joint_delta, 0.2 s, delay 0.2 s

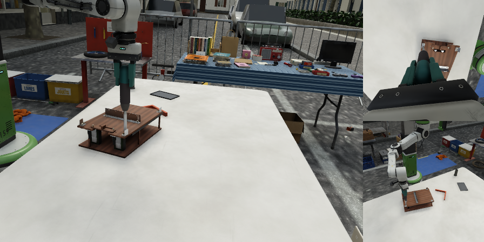R joints 77 79 -88 58 -100 85 68, 771 -424 1023, 0 0 -100, -100 -5 0, 32. Torso joints 548. Base. Camera 1051 -1332 1266, -9 93 -36, 99 13 7

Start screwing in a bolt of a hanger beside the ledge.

R502499506508493506746468
